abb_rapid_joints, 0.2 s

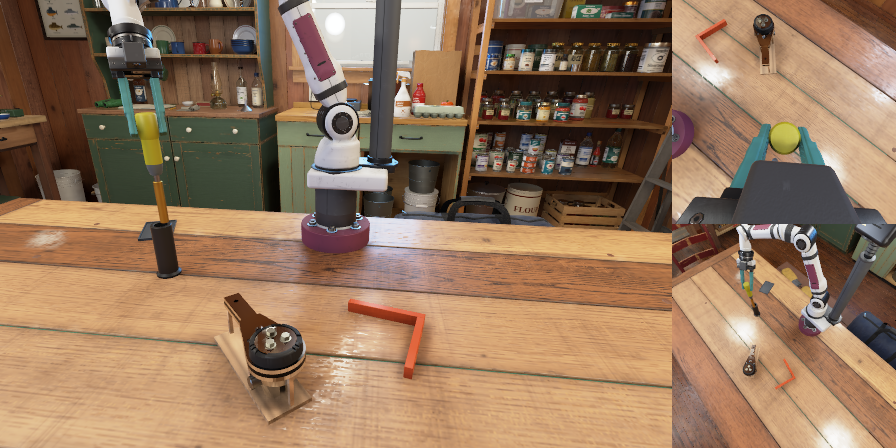R joints 69 18 90 -2 97 -138, 236 -302 296, 39 26 -88, 56 -83 -1, 34. Camera 861 99 395, -92 -10 -38, -12 99 1
MoveAbsJ [68.6,17.5,90.0,-1.7,97.0,-138.3], vmax, fine, tool0;
g_MoveTo 34.1;

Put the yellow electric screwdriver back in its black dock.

MoveAbsJ [71.1,18.3,89.6,-1.5,95.9,-137.4], vmax, fine, tool0;
g_MoveTo 24.0;
